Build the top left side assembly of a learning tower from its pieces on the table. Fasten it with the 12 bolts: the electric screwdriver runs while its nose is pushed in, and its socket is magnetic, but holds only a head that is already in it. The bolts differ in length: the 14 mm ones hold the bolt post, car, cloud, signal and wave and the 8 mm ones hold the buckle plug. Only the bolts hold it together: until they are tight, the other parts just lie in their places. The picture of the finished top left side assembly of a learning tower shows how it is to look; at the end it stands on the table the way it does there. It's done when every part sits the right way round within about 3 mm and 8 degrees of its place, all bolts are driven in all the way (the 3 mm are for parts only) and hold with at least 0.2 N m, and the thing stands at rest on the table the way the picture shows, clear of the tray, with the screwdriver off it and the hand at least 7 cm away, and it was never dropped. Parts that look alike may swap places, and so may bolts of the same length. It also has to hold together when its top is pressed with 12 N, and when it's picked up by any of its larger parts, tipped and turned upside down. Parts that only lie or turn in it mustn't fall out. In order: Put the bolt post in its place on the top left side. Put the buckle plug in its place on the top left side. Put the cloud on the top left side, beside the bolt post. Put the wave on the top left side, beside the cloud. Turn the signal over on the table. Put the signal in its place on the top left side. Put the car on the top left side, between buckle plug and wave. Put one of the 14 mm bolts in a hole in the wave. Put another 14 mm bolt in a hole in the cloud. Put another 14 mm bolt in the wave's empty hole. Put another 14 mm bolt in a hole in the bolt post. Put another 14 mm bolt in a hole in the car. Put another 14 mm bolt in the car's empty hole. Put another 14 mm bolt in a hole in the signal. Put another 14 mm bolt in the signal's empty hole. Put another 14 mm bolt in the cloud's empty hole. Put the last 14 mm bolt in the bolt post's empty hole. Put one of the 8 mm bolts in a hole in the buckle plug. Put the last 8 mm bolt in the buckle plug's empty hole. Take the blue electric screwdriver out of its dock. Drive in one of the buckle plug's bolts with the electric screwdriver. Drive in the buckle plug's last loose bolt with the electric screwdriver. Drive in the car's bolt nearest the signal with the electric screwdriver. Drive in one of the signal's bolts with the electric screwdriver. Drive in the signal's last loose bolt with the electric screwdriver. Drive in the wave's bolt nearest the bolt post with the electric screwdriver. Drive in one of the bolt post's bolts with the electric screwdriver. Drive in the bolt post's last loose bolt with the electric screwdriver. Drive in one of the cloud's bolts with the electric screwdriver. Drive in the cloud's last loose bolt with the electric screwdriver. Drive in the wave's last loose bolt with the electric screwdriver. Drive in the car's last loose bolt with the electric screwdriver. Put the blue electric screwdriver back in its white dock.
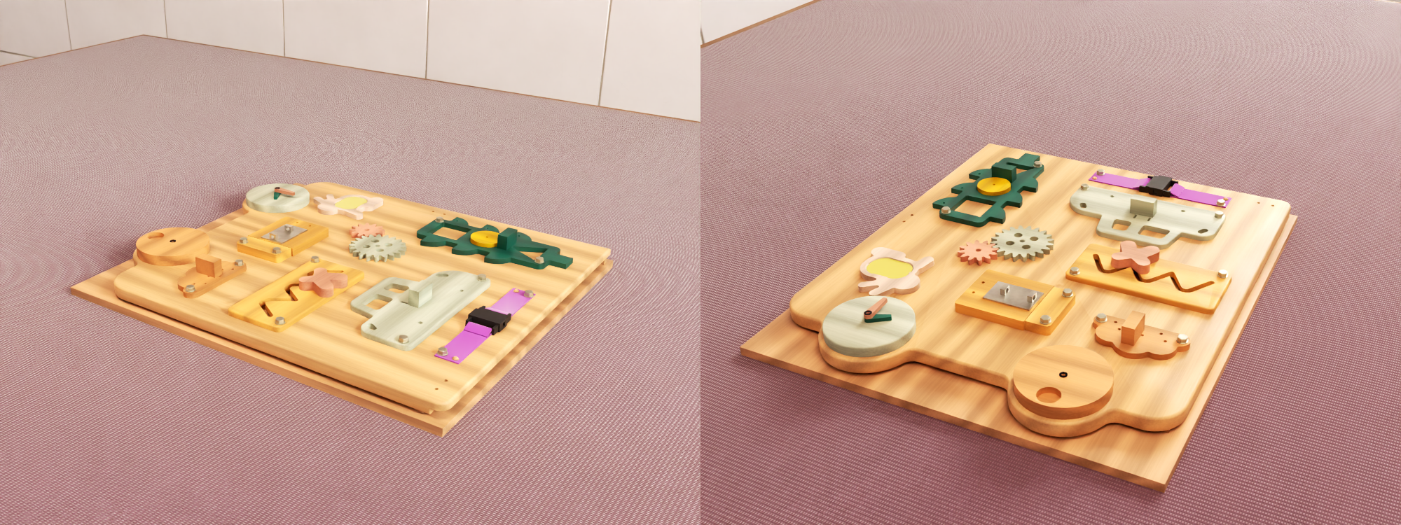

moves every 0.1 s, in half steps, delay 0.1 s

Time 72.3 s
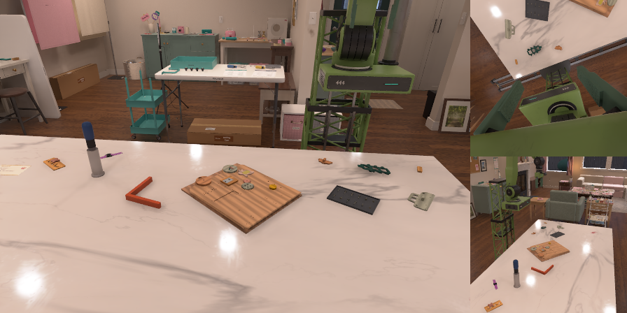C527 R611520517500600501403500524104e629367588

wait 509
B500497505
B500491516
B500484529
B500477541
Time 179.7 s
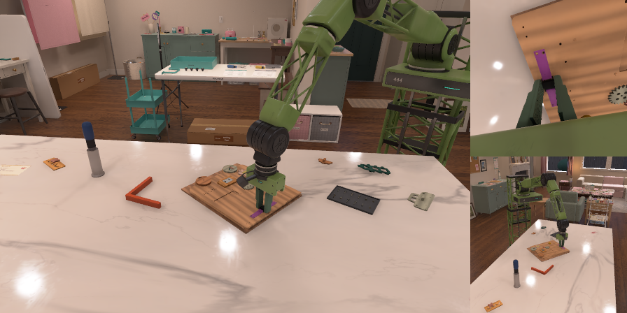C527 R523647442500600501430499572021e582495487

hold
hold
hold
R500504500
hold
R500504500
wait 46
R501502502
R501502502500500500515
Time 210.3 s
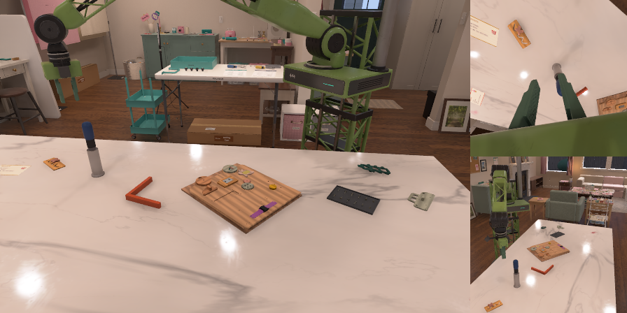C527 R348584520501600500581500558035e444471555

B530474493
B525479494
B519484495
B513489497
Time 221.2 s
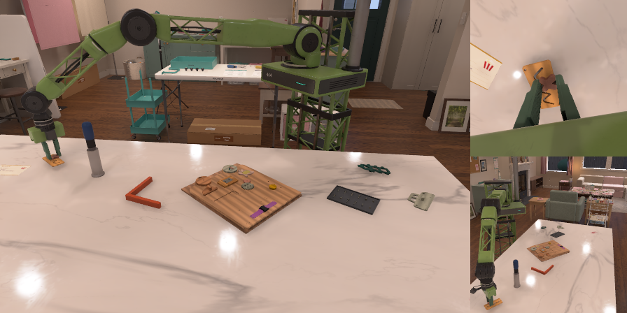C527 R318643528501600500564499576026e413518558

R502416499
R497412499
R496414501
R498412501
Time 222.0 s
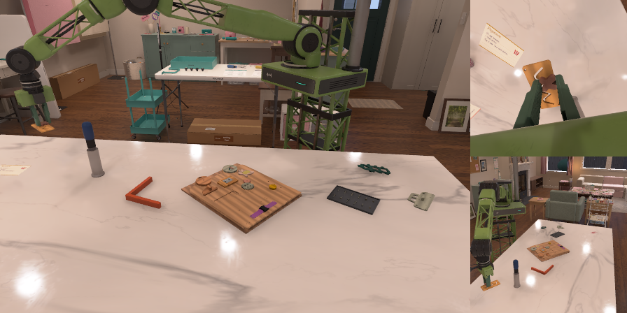C527 R318605527501600500564499576026e418493559

R497418499500500500500
R500426500
R504440502
R501458502
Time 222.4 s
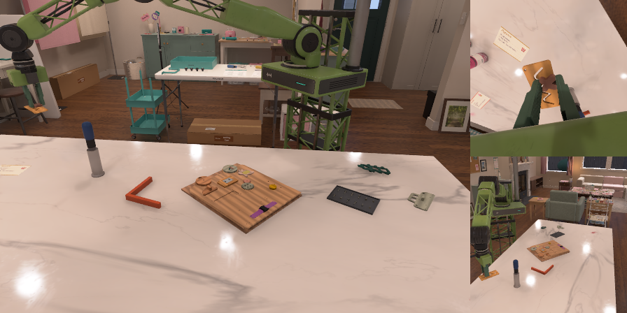C527 R317588527501600500564499576026e420484560

R500478500500500500500
hold
hold
R500500500
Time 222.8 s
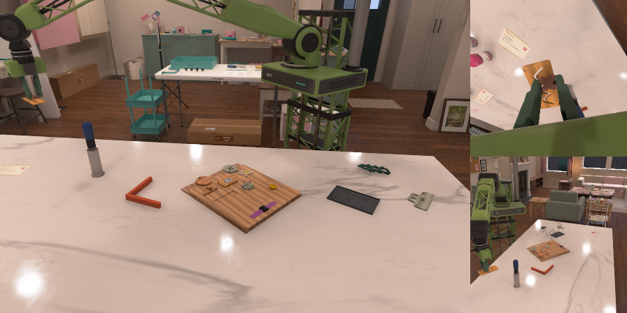C527 R317584527501600500564499576026e421482560

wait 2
B499501500
B495505501
B489509502
B483514503
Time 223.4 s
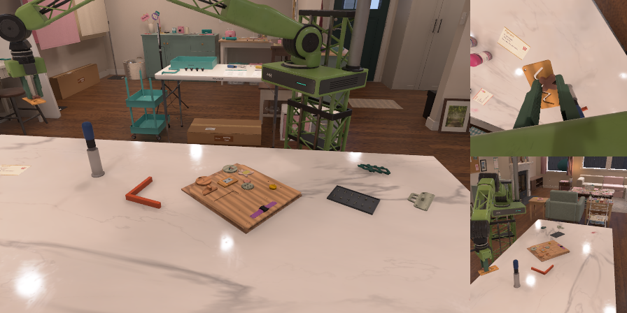C527 R319584527501600500564499577026e424482560

R501498502499500503500 B478519504
B473523505
B469527505
B465531506
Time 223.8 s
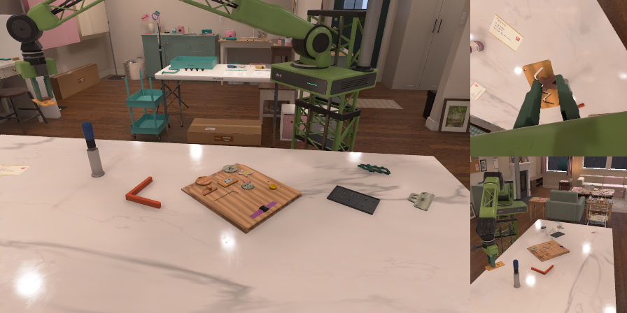C527 R334584522500600500563500577026e440481556

B461534507
B457537507
B454541508
B452544509
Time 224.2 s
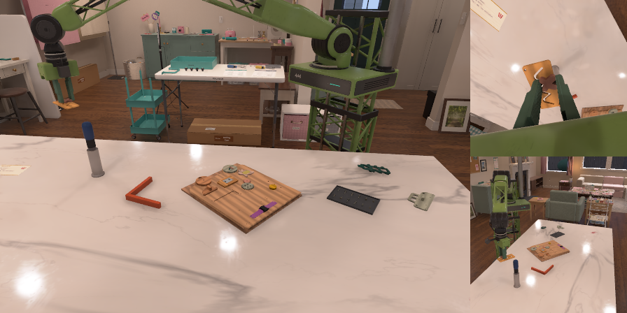C527 R359584514500600500562500579026e466481549

B451545509
B449547509
B448548509
B448549509
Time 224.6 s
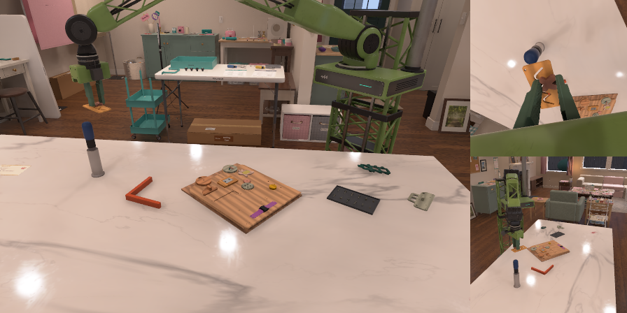C527 R392584503500600500560500580026e498481541

B449550510
B450550510
B451549509
B452548508
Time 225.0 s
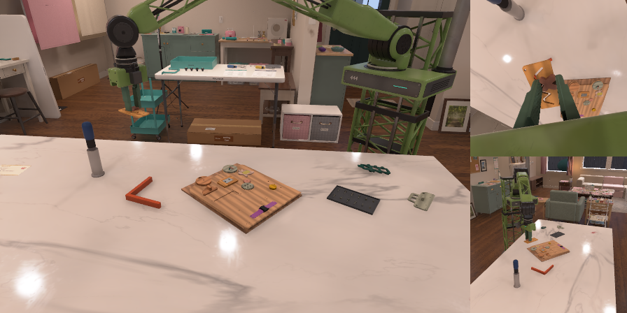C527 R426584491500600500557500582026e531481532

B455546508
B458544508
B461541508
B464538507
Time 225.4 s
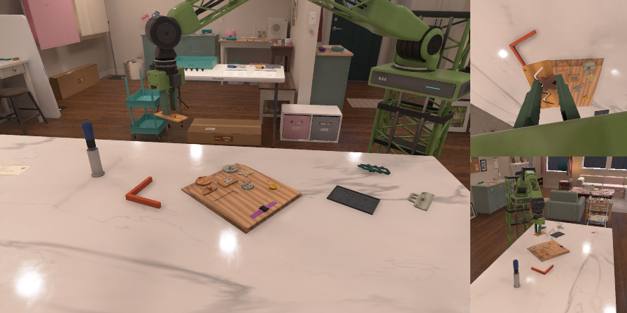C527 R457584481500600500555500583026e559481525

B468535506
B472531506
B476526505
B481521504
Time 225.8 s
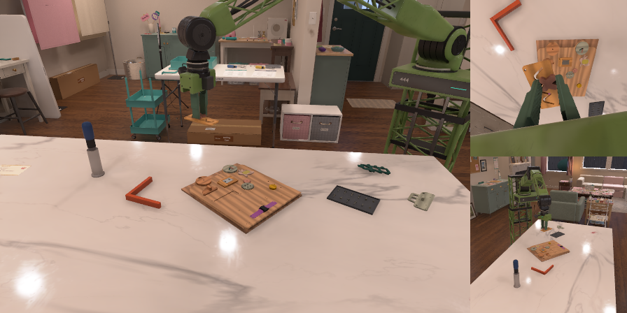C527 R479584474500600500553500585026e579481520

B485516503
B490511502
B495506501
hold
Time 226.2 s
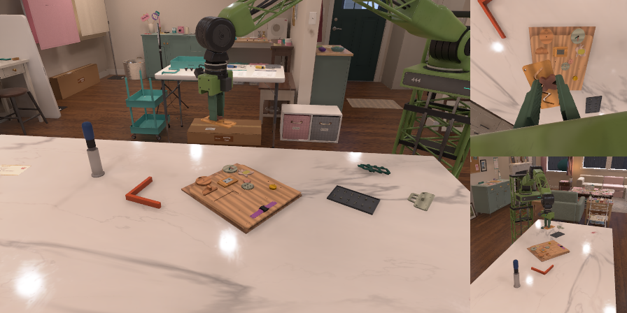C527 R489583471500600500553500585026e587481519

hold
hold
hold
hold
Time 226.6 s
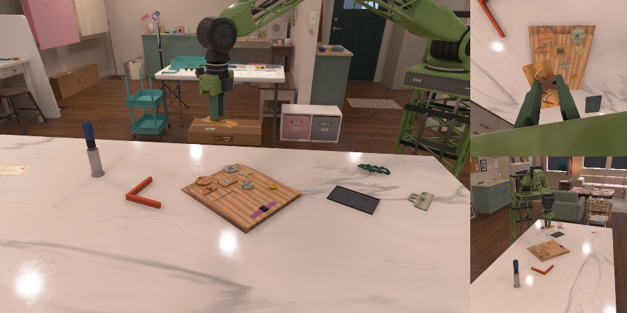C527 R489584471500600500553500585026e587481519

hold
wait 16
R500502500500502500500
R501508497500508500500
R504518495500518500500
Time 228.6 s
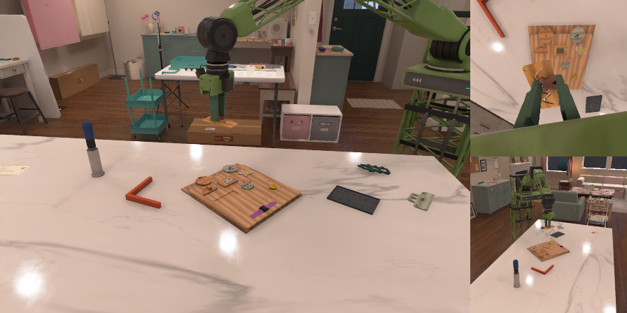C527 R489584471500600500555500584026e587481518

R509532492500532500500
R512544489500544500500
R513556487500556500500
R513564487500562500500
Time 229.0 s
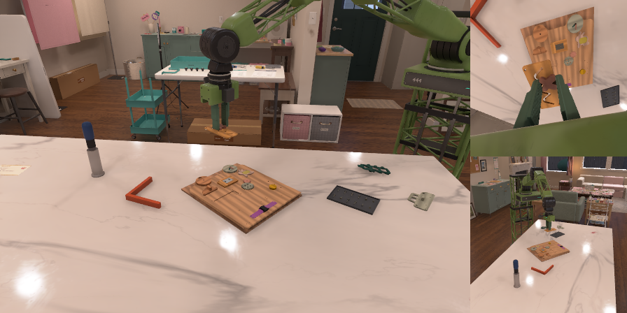C527 R491594469500600500579500562026e586485516

R513566487500564500500
R514564486498564501500
R516562484498564501500
R516564484498566501500
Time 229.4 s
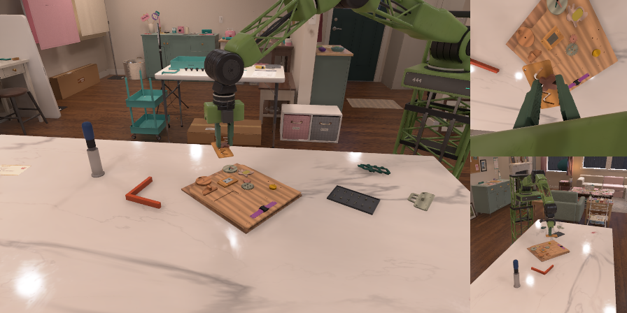C527 R494608466499600499598501517026e586491513

R513566484498566501500
R513566484498564501500
R512568485498564501500
R510568486498564501500
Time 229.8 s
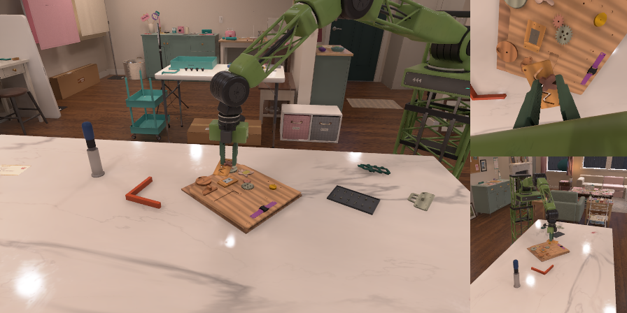C527 R497623462498600499595501468026e585500510

R510568486498562501500
R509570489497554502500
R509568492497542502500
R508558494498528501500
